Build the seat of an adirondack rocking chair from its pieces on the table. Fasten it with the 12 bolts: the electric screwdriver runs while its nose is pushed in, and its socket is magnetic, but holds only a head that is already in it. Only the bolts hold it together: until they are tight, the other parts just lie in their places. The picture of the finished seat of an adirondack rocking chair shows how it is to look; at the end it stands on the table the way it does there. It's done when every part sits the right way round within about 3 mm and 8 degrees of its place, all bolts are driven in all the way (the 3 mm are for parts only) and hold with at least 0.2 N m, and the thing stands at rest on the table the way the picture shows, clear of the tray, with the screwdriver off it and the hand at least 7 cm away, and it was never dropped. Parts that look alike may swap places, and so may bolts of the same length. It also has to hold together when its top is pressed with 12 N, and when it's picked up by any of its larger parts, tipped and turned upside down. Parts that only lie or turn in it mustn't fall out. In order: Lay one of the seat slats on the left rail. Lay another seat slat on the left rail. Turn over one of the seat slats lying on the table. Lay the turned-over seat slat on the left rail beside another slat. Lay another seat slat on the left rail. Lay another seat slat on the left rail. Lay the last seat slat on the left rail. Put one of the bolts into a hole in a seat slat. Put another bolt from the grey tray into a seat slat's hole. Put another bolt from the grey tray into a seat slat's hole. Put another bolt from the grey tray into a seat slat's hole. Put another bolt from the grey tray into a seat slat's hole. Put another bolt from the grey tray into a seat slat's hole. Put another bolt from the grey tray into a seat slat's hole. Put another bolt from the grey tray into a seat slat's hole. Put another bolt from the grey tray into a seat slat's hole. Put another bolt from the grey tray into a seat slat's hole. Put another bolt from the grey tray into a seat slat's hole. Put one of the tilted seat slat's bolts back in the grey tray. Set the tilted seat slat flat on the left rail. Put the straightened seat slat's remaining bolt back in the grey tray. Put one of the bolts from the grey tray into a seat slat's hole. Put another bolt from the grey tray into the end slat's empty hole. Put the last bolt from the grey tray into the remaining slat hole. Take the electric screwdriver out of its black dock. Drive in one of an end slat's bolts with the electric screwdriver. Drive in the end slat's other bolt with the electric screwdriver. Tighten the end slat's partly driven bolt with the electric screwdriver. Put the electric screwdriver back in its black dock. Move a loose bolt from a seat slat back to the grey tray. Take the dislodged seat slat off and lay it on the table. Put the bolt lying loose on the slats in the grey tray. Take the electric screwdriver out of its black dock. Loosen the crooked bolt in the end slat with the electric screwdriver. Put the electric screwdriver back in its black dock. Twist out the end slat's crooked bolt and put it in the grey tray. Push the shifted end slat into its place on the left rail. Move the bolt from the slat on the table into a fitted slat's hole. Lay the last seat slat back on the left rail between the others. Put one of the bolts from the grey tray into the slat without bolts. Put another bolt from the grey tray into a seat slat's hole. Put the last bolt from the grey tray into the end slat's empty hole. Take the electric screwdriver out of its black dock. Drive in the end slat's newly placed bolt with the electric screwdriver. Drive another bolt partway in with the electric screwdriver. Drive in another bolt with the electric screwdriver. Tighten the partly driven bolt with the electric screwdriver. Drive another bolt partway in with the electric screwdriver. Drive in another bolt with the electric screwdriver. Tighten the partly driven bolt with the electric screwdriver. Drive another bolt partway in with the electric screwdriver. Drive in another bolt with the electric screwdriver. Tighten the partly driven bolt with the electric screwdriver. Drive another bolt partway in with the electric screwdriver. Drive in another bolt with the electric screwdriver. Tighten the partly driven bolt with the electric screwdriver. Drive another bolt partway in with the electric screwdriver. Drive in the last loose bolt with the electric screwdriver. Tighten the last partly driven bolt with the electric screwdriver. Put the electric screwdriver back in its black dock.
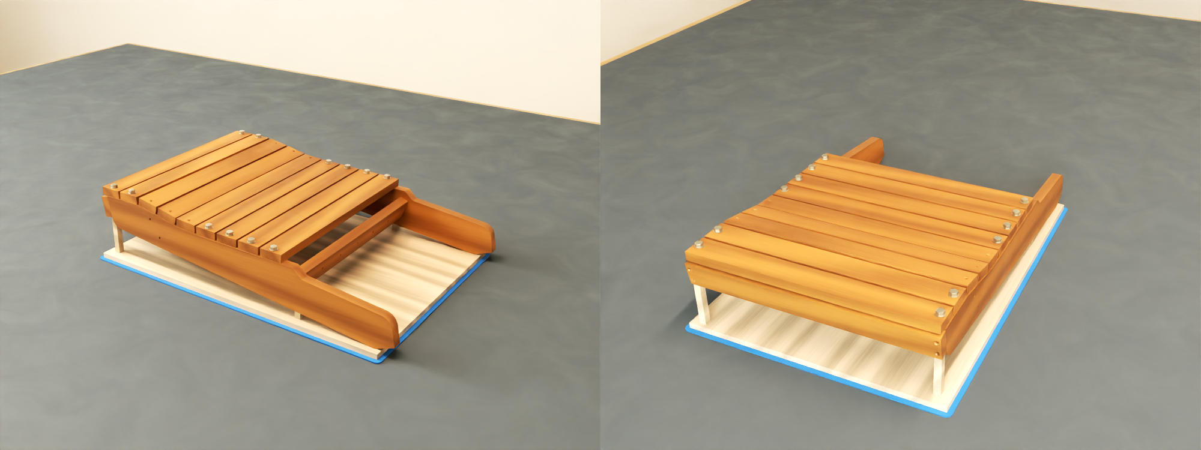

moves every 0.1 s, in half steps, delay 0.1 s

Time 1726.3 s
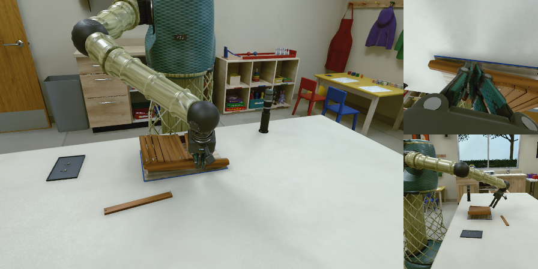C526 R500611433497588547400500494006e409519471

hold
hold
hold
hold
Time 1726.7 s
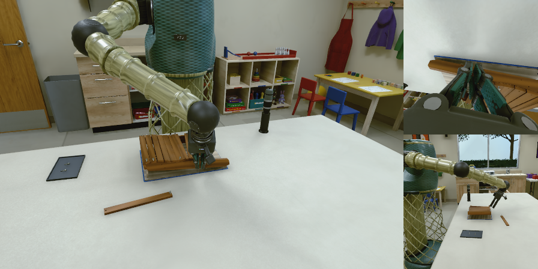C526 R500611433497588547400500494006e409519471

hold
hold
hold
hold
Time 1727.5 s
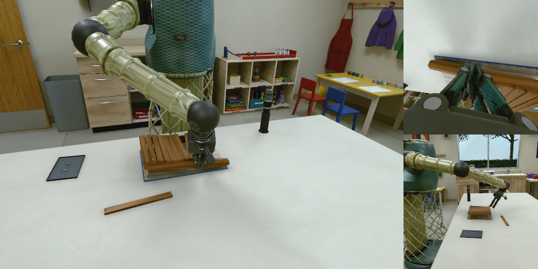C526 R500611433497588547400500494006e409519471

hold
R500498500
hold
R500496500
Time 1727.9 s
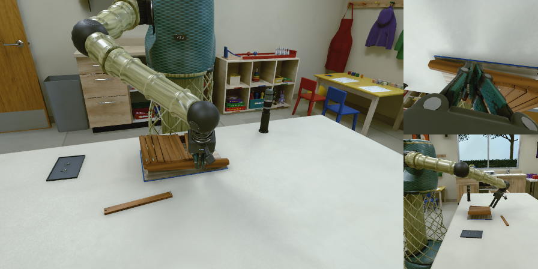C526 R500611433497588547400500494006e409519471

hold
R500496498
hold
R502496498
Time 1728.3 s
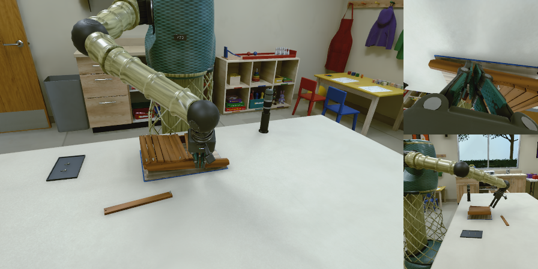C526 R500611433497588547400500494006e409519471

R502494498
R500494498
R500496500
R500498500
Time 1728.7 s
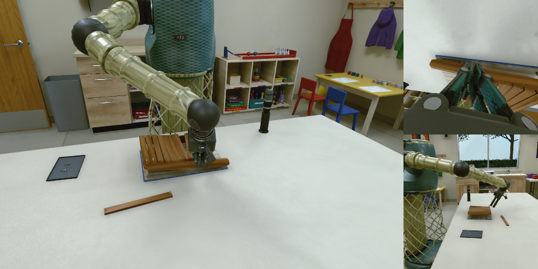C526 R500610432497588547400500494006e409519471

hold
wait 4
R500492500
R500484500
R500482500490496499500
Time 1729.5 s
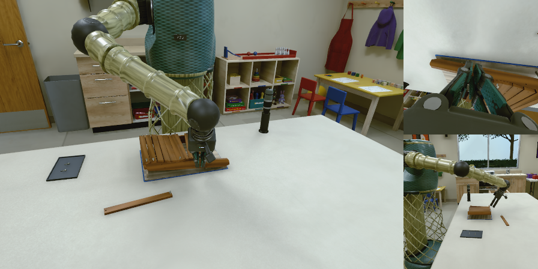C526 R500609432497588547400500494006e409518471

R498488500476488495500
R496490498468486494500
R496492500468486494500
R496490498468486494500
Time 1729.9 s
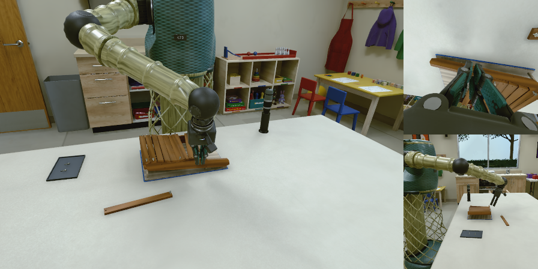C526 R500606432497593537401501488006e403512470

R496492500468486494500
R494490500468486494500
R496492502470486494500
R498492500480490495500
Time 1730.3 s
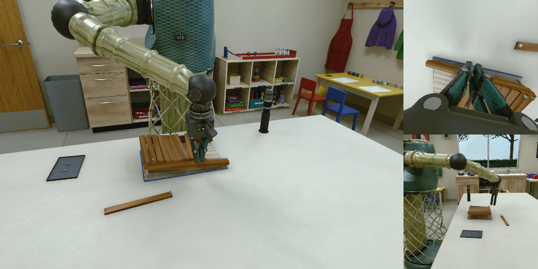C526 R498605432498600509403501476006e396505471

hold
hold
hold
hold
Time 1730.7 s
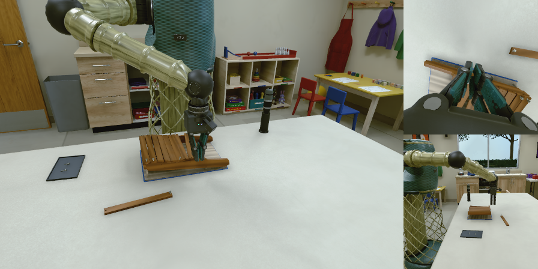C526 R498604432500600500404500472006e393502471

hold
hold
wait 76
R498500502500500498500
R492500504502500494500
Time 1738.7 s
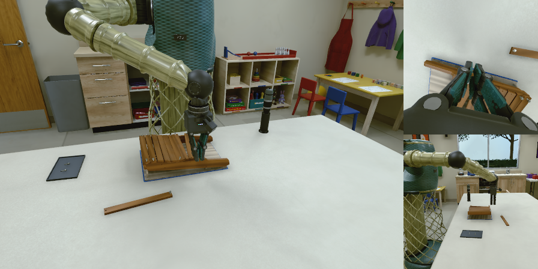C526 R498604432500600500404500472006e393502471

R486500507
R484502507
R488504507
R490504507
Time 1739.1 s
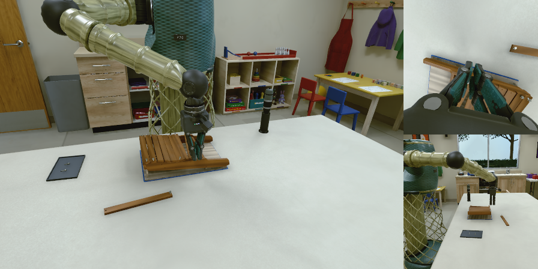C526 R496604433503600501404503472006e389503472

R492504506
R494504504
hold
hold
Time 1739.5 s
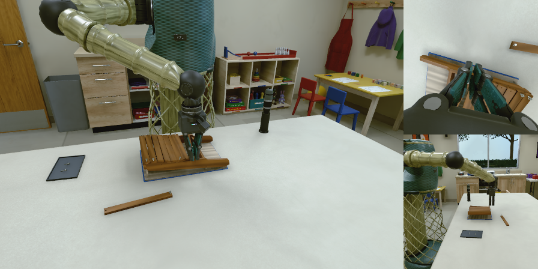C526 R494605434503600501404503472006e387503472

hold
R500500500
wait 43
R500502500
R500504500
hold
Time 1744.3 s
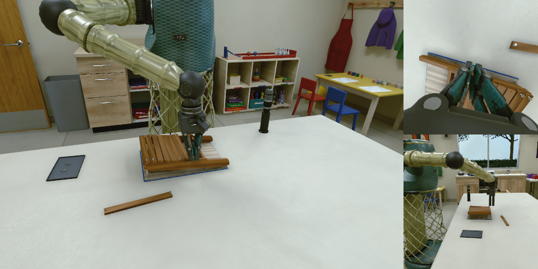C526 R494605434503600501404503472006e387503472

R500502500
R502502502
R502504502
R500506500
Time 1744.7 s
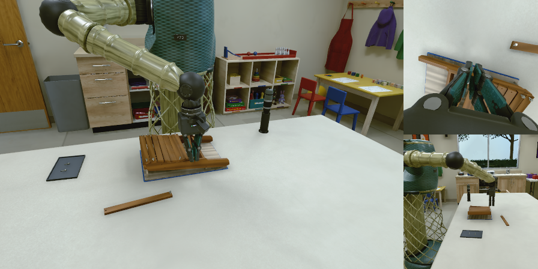C526 R494606434503600501404503472006e387504472

Re496510502
R500502500
hold
hold
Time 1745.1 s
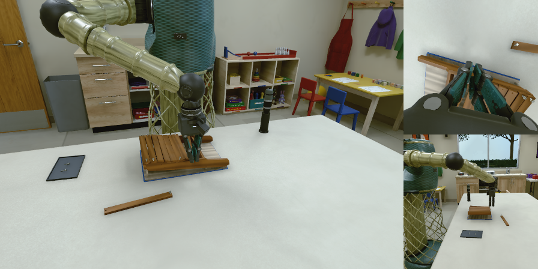C526 R494606434503600501404503472006e387505472

hold
hold
hold
hold
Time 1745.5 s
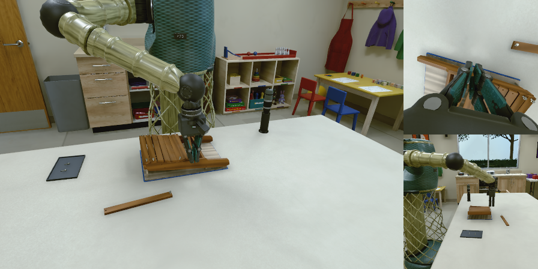C526 R494607434503600501404503472006e387505472

R502500500
hold
R504500502
R506500502
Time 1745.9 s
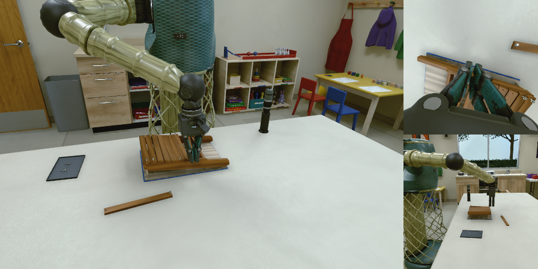C526 R494607434503600501404503472006e387505472

hold
R500500500500500500500
R500500500
hold
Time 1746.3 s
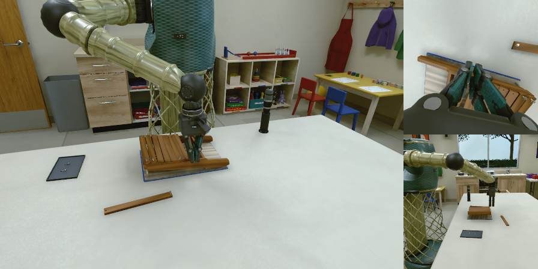C526 R494607434502600501404503472006e388505472

hold
hold
hold
hold
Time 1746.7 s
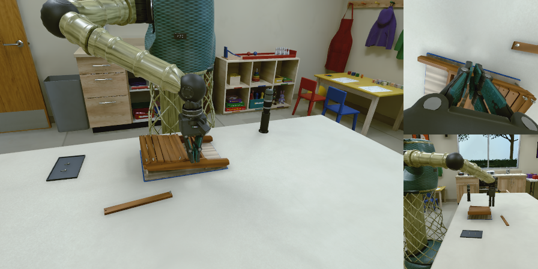C526 R494607434502600501404503472006e388505472

hold
hold
hold
hold
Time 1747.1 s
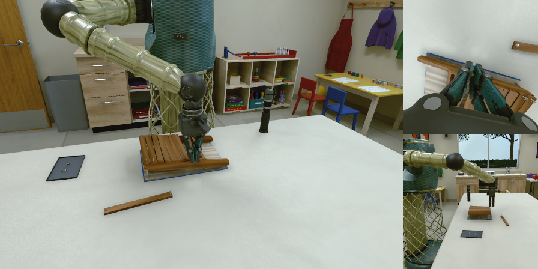C526 R494607434502600501404503472006e388505472

hold
hold
hold
hold
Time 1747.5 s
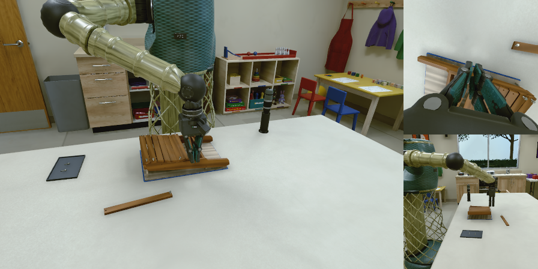C526 R494607434503600501404503472006e388505472

hold
hold
hold
hold
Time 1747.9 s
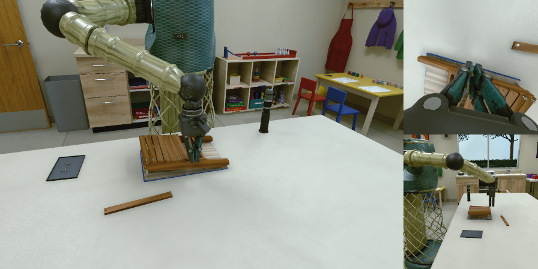C526 R494607434503600501404503472006e388505472

hold
hold
hold
hold
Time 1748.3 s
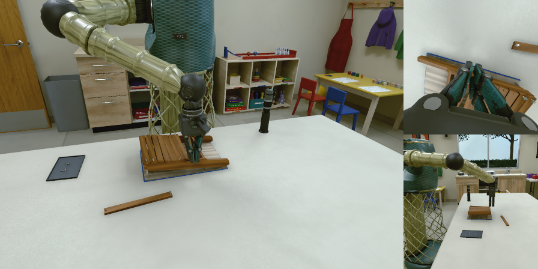C526 R494607434503600501404503472006e388505472

hold
hold
hold
hold
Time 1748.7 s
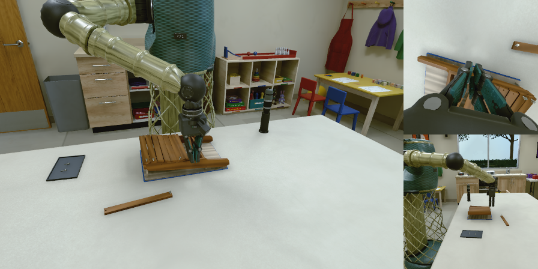C526 R494607434503600501404503472006e388505472

hold
hold
hold
hold
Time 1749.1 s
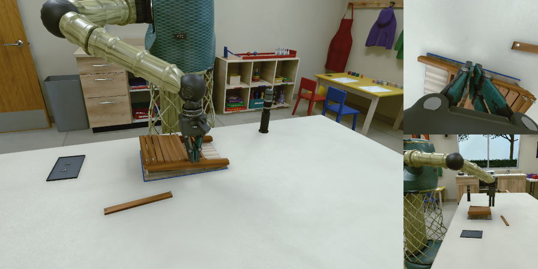C526 R494607434503600501404503472006e388505472

hold
hold
hold
hold
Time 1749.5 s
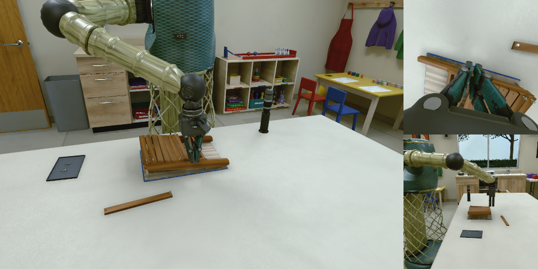C526 R494607434503600501404503472006e388505472

hold
hold
hold
hold
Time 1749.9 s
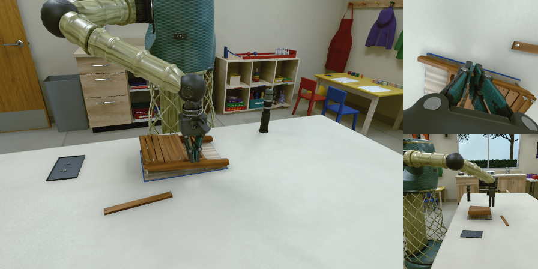C526 R494607434503600501404503472006e388505472

hold
hold
hold
hold
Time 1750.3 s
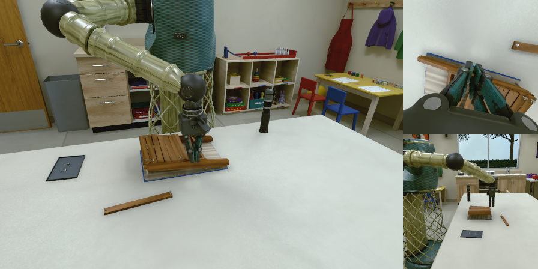C526 R494607434503600501404503472006e388505472

hold
hold
hold
hold
